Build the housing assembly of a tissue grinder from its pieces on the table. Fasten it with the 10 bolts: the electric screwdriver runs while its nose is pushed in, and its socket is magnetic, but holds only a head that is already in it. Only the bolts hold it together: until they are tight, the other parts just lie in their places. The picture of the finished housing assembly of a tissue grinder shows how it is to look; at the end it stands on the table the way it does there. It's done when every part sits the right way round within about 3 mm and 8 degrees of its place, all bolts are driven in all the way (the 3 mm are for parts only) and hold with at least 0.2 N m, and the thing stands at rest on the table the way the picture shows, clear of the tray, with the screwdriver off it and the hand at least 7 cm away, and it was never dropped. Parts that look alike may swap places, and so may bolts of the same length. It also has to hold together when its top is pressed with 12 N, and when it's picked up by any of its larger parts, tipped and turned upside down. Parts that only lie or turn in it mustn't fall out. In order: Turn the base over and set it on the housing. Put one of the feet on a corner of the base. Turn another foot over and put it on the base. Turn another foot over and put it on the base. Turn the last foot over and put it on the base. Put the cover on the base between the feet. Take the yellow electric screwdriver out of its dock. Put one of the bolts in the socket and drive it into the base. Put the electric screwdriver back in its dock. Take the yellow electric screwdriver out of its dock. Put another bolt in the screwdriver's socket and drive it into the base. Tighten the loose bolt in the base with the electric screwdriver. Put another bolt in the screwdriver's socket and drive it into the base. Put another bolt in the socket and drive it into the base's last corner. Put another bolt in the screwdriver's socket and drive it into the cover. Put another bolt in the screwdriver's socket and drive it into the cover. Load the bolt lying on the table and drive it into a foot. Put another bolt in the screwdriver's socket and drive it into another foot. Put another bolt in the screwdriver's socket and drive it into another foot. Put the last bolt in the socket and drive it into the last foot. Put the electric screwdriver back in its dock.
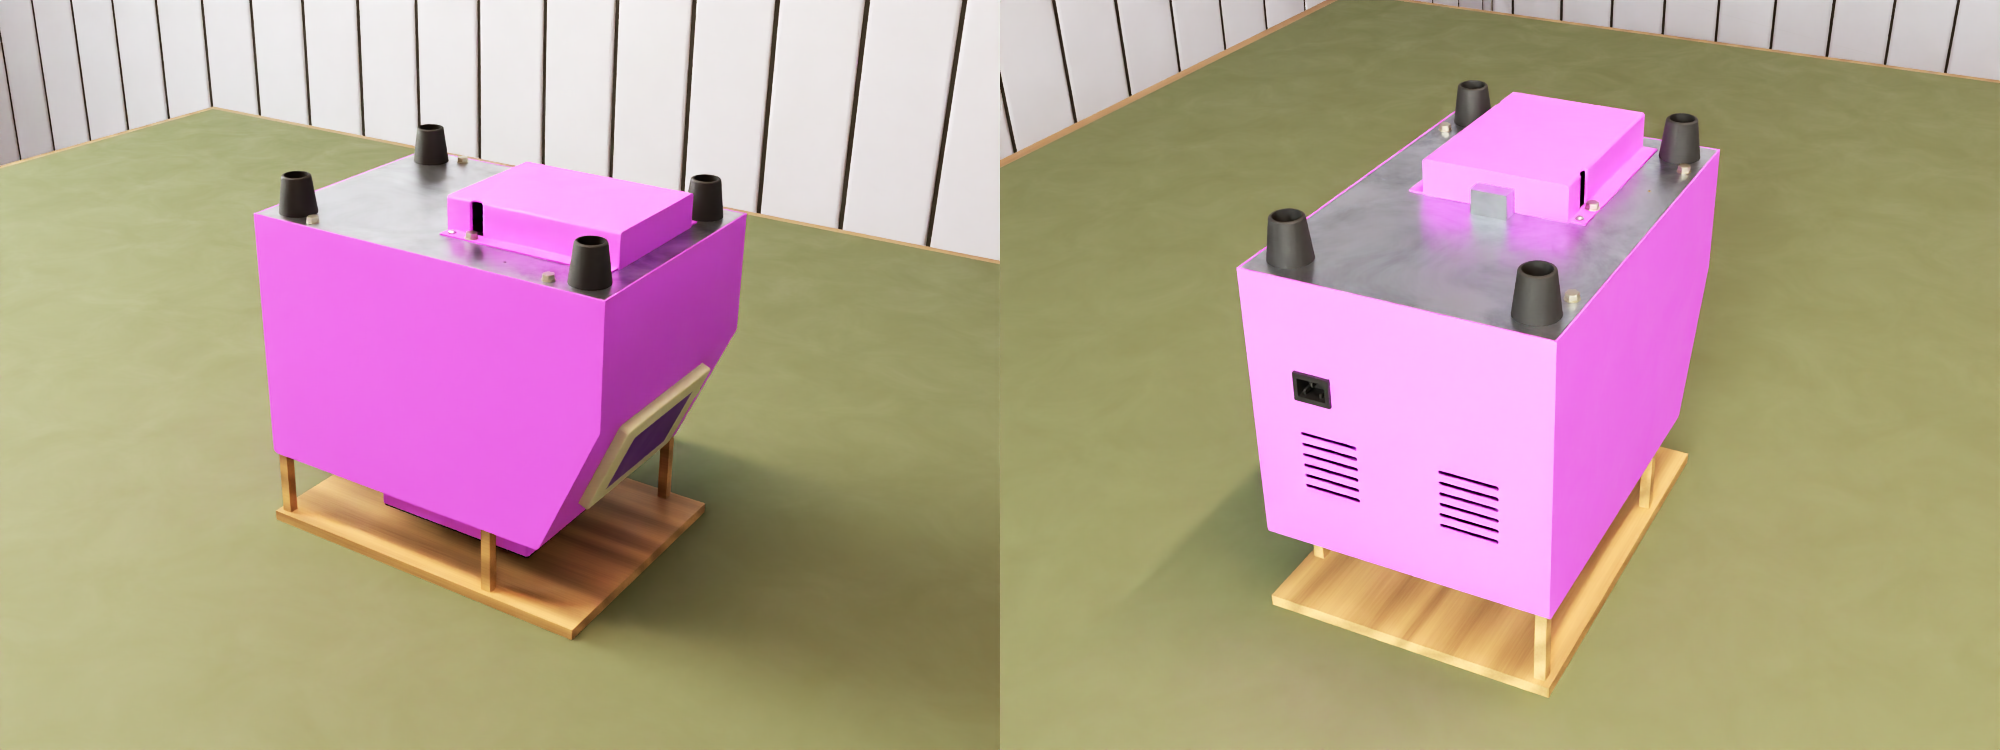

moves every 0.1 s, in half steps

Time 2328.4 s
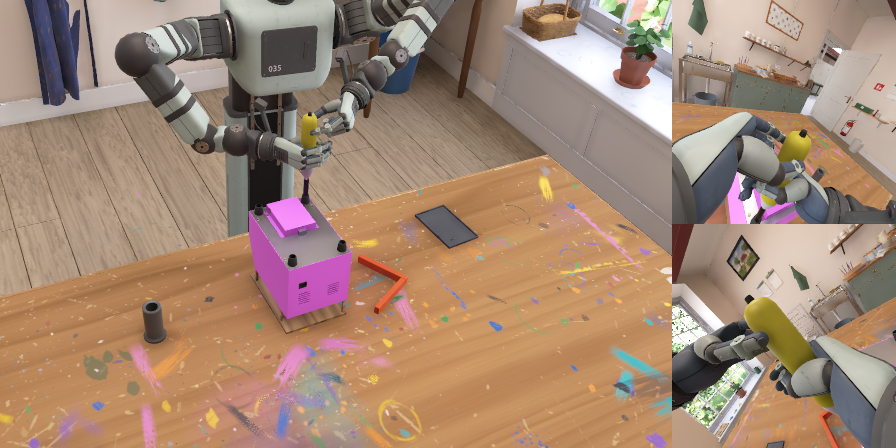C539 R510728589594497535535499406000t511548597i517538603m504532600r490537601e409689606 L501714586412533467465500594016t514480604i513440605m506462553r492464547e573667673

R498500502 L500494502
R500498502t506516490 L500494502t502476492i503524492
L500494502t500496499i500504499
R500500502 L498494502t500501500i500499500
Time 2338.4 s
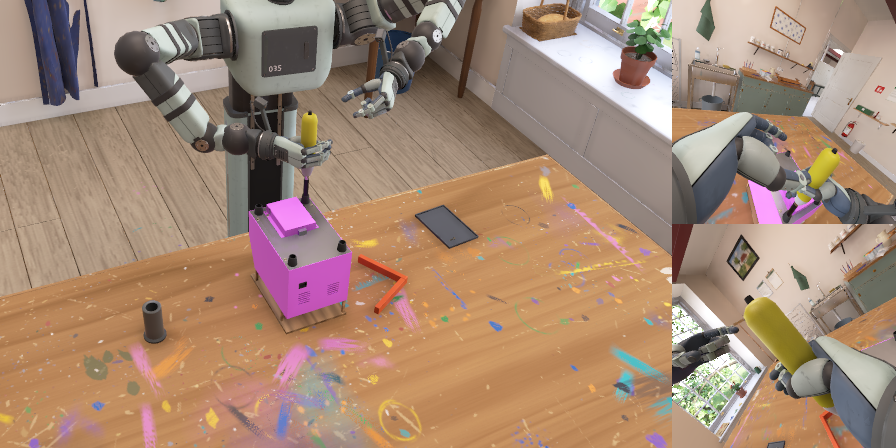C539 R510727589594497535535500406000t512548596i518538603m504532600r490537601e408688606 L521705594412533467465500594034t512493604i512428606m506464562r492466555e585667693

R498492502
R498488502
R500484502
R500482504
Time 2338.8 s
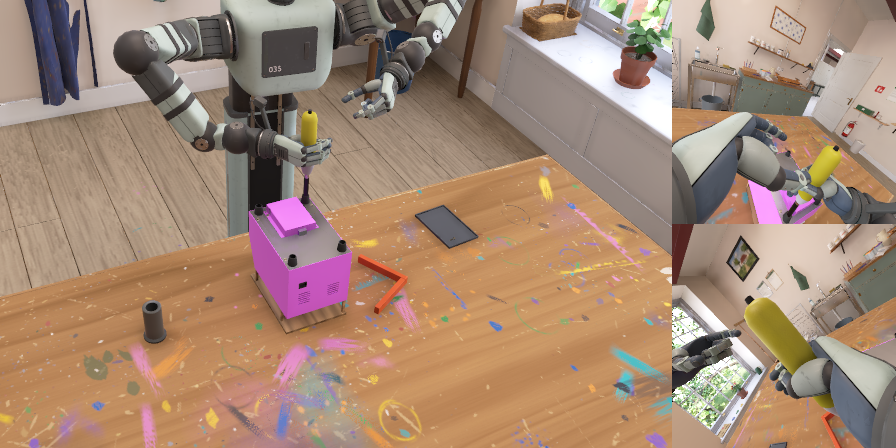C539 R510725589594496535535500406000t511548596i517537603m504532600r490537601e408687607 L521705593412533467465500594034t512493604i512428606m506464562r492466555e585667693

R499488506
hold
hold
Ri498485492
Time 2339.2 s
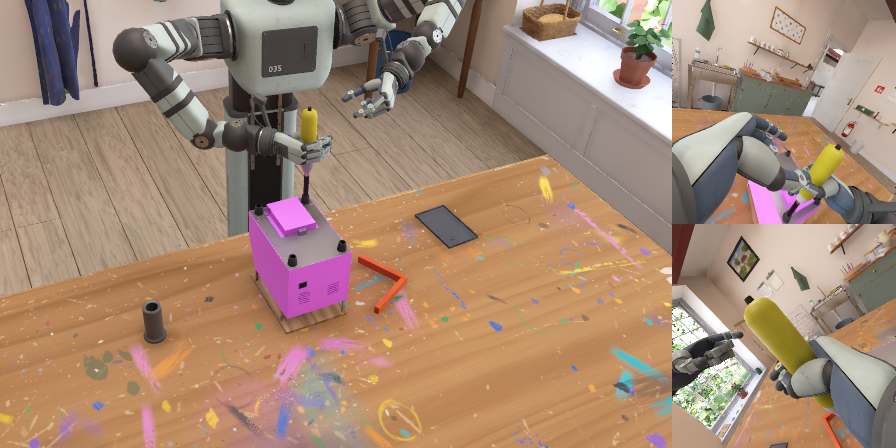C539 R510724589594496535535500406000t511548596i517537603m504532600r490537601e408687607 L521705593412533467465500594034t512493604i512428606m506464562r492466555e585667693

hold
hold
L500498504
Ri498484491
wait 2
Lt500503500i500496500
Lt500509501i500490500
Lt500514500i500485499
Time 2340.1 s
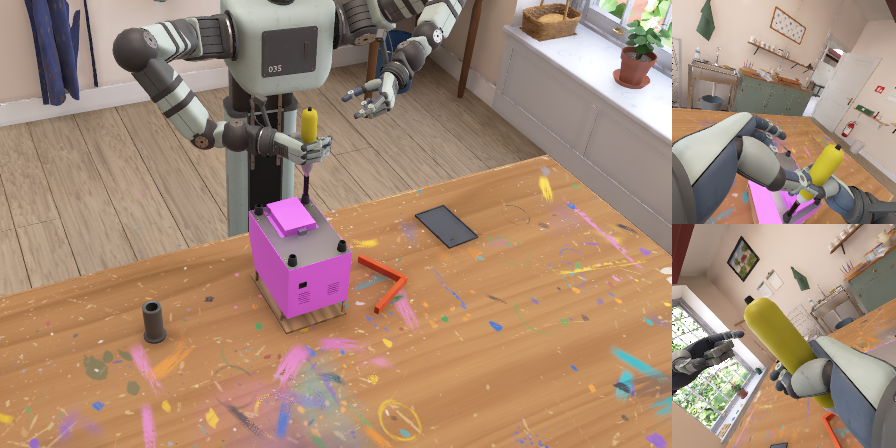C539 R510724589594496535535500406000t512548596i517537603m504532600r490537601e408687607 L521705593412533467465500594040t512497605i512424606m506464562r492466555e585667693

Lt500514498i500487498
hold
hold
hold
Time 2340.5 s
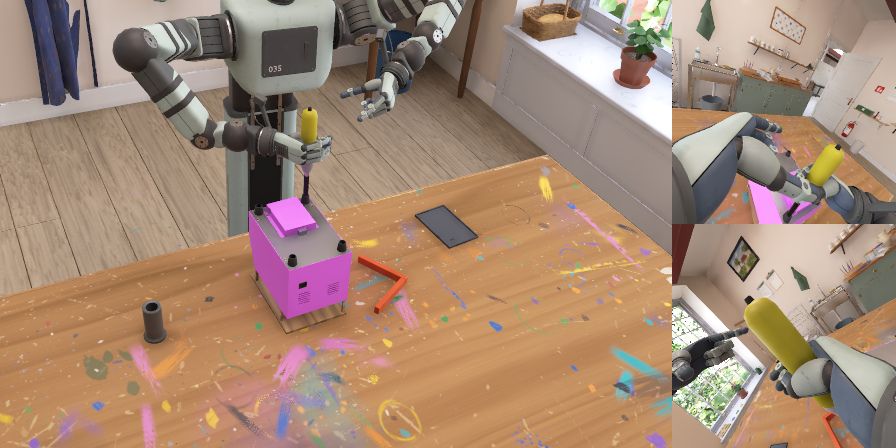C539 R510724589594496535535500406000t512548596i517537603m504532600r490537601e408687607 L521705593412533467465500594060t512510603i512411604m506464562r492466555e585667693

hold
hold
hold
hold
hold
hold
hold
hold
hold
Ri498485492
hold
hold
hold
hold
hold
hold
hold
Ri498484491
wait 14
Ri498485492
hold
hold
L500502504500500498500t500492502i500502501
R498494502 L507508505502500496500t500489498i500506501
R498488502 L517518508503500492500t500487493i500509500
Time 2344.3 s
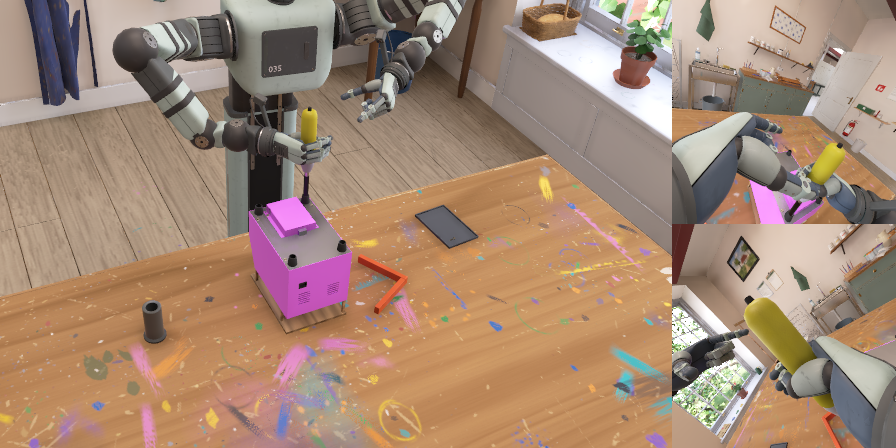C539 R510724589594496535535500406000t512548596i518538603m504532600r490537601e407686607 L522706594412535467465500594052t512504604i512414605m506464562r492466555e585667693

R500482502t507514492 L533534510504502485500t500488488i500510495
R500478502i498484491 L544548515506502479500t501490489i500509491e513514511
R500474504 L554560518507502473500t501490493i500509488
R500476504 L558568520509504471500t501490497i501509492
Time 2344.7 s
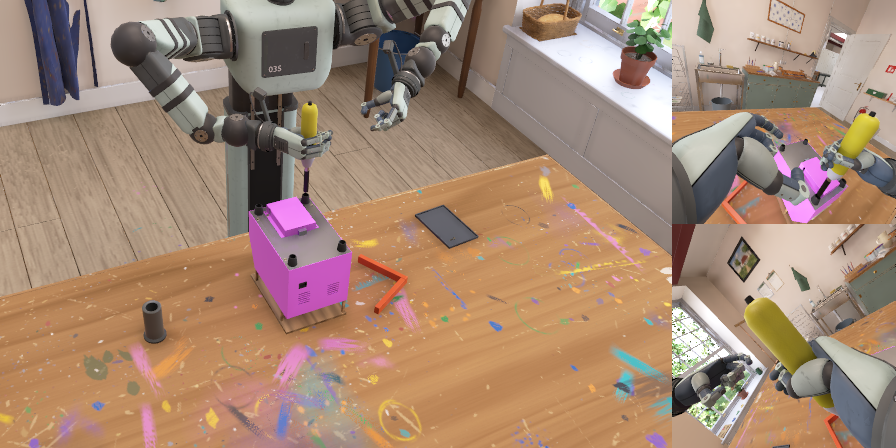C539 R510720589594496535535500406000t512548597i517538603m504532600r490537601e406683609 L531716596418549470466501594030t513489592i512428596m506464562r492466555e587669696

R500482502 L560570520509504469500t501491499i501509496
R498488502 L560570520507502469500t501490500i501509499
L560570520507504471500t501492500i501510500
L562570519507504469500i501510500
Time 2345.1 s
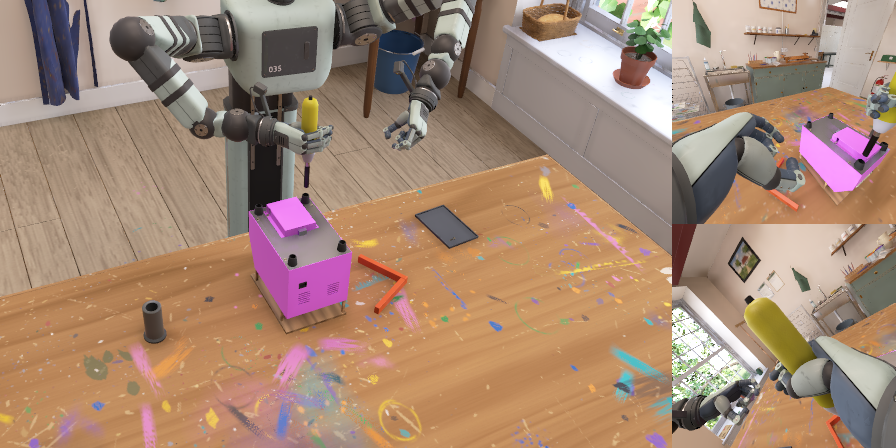C539 R510718589594496535535500406000t512548597i517537603m504532600r490537601e406682610 L545733600430567475469503595013t514478591i514440592m506464562r492466555e589670698

L560570518507504469500i501505500
L558570518507504469500t500501500i500502499
Rt507515491 L558572518507504469500t500499498i501507497m500500499r500500499
L560572518505502469500t501490494i503515492m500500497r500500498
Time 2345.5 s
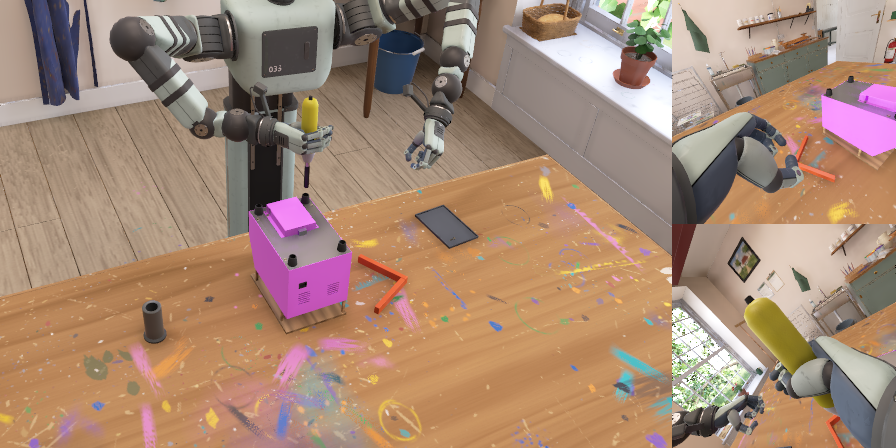C539 R510718589594496535535500406000t512548597i517537603m504532600r490537601e406682610 L559749604447583481473505596007t515475590i515447591m506464562r492466555e589672696

L558572518505502469500t502482490i504520488r500500497
Ri498485492 L558570518505504469500t500504502i499495503m500500499r500500499
L558572518503504470500t499506504m500500503r500500502
L558572518503504470500m500500502
